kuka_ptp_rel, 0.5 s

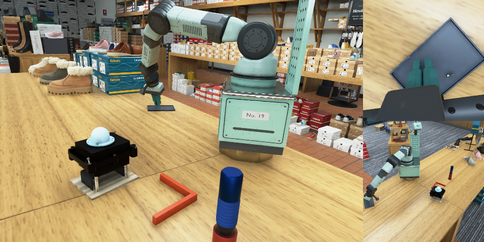R joints 13 74 -34 77 17 28 65, 455 -436 32, -9 -42 -90, -98 20 0, 6. Camera 81 870 389, 17 -93 -32, -98 -19 4

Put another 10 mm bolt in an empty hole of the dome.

PTP_REL {A1 -2.26, A2 4.21, A3 -5.35, A4 -7.27, A5 4.24, A6 13.29, A7 16.36}
GRIP(5.2)
